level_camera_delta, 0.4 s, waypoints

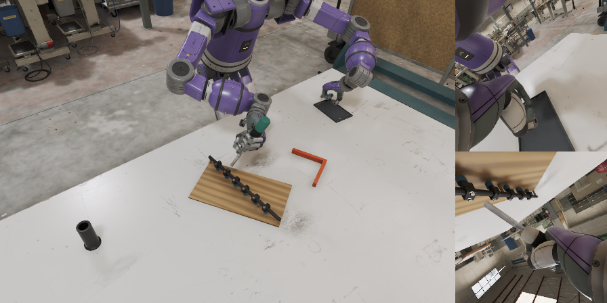R 26 633 692, -72 -27 -64, 55 33 -76, 0, tips 35 64 103, 20 38 68, 5 37 68, -9 34 61. L 459 813 1166, -2 100 2, 55 3 -83, 0, tips 18 -37 105, 19 -57 107, 7 -43 73, -10 -41 64. Base. Camera 1596, 0 69 72, 100 -1 0

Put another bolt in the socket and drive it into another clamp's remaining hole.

R500500500501500499500t499501499i501509489m500508492r499510493 L529500446500499499501t500502501i500498501m499500501r500500502 B500499500
